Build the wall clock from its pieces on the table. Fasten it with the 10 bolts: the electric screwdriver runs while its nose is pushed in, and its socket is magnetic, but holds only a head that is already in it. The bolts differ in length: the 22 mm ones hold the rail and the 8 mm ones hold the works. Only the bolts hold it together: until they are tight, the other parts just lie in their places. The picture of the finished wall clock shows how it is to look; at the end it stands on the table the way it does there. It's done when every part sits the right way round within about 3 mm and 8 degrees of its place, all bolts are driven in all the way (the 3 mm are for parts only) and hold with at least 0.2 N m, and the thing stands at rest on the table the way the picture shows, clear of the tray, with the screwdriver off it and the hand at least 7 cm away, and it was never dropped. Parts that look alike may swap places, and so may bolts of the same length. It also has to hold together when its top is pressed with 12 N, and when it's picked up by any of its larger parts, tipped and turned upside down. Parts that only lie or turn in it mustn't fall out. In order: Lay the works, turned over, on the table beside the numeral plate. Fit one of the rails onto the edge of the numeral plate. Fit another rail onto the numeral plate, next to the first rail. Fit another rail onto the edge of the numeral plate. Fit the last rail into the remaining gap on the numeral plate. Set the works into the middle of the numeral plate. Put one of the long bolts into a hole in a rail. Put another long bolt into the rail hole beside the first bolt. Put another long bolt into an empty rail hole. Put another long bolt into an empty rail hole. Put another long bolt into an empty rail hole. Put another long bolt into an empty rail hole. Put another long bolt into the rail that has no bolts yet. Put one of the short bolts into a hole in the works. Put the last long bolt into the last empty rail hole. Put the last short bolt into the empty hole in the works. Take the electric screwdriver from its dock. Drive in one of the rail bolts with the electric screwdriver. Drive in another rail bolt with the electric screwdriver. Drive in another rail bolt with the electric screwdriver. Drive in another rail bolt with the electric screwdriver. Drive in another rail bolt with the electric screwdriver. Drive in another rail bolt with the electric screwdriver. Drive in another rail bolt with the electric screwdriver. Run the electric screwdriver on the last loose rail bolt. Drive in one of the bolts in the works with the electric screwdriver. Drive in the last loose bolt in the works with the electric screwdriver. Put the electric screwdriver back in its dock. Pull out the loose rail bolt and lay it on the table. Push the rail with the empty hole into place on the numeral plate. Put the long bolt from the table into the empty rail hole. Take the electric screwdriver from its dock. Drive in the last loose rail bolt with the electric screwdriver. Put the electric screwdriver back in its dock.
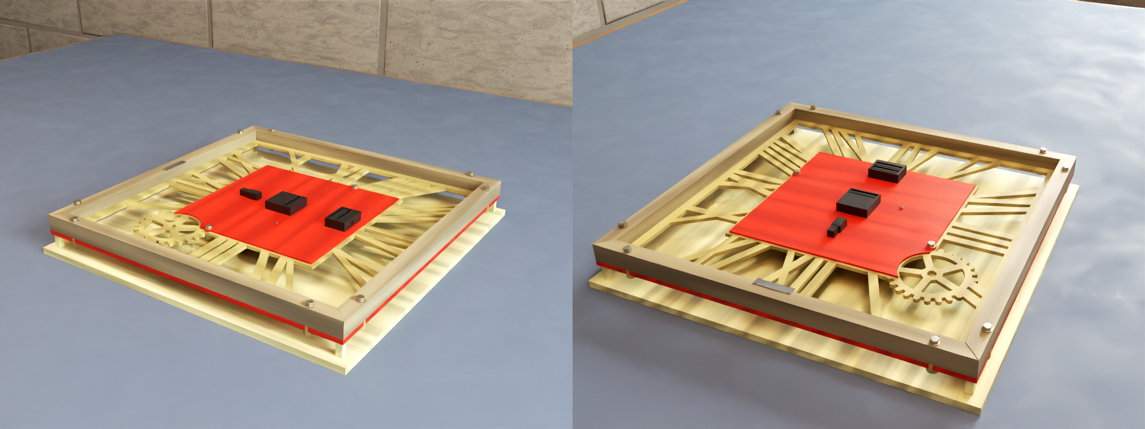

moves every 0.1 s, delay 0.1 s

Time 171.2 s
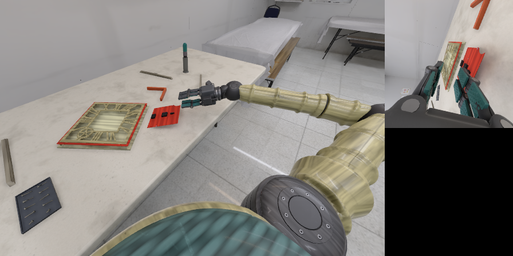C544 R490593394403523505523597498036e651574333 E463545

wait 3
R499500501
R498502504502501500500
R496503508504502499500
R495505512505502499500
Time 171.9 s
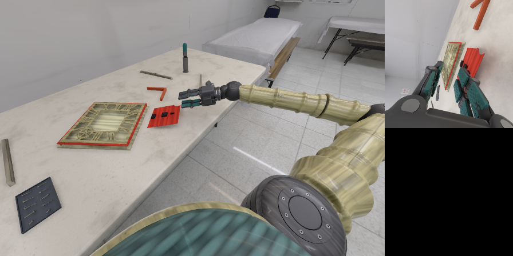C544 R490594396403523507523597500036e650574334 E463545

R494506516506503499500
R493508521507503498500
R491508524509504498500
R490509526511504498500
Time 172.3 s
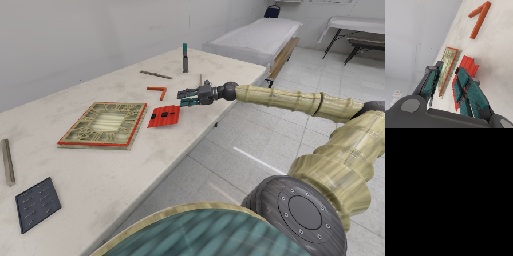C544 R487597404404524513525596508036e647574339 E463545

R489510529512505497500
R488510532514505497500
R487509534516505497500
R486508536518505497500
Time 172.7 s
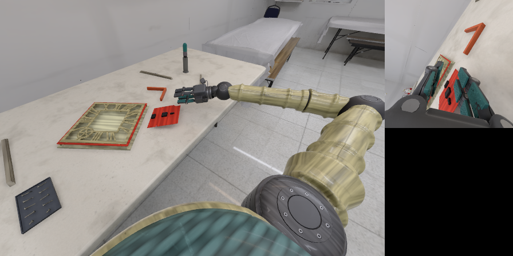C544 R482601417406525523530592525036e641573348 E463545

R486507538520505496500e480495522
R486506539522505496500
R486505539524505496500e478489523
R487506539526504496500e476486523
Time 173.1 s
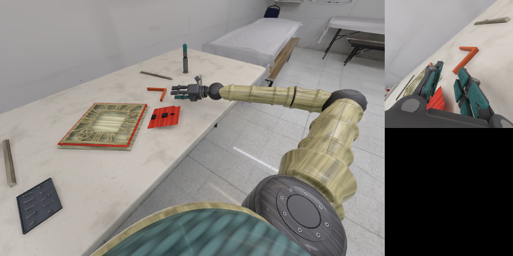C544 R475606435410520538539576552036e632573358 E463545

R487502537528503495500e475483522
R488501533529501495500e475483521
R488497530530499495500e474481519
R487494525532497495500e473479518
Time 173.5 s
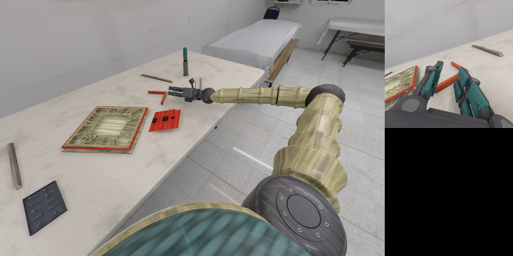C544 R470614448411510545544549575036e621573367 E463545

R487491521533496494500e472476517
R487489515533494494500e471473514
R488489509533491493500e470472511
R490489504533488492500e470470508
